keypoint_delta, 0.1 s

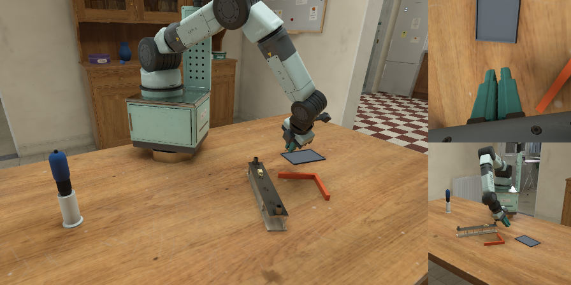R 274 377 842, 4 81 58, 50 48 -71, 6. Camera 472, 1 40 92, 100 -2 0

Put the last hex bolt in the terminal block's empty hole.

R453504463539485512535478521
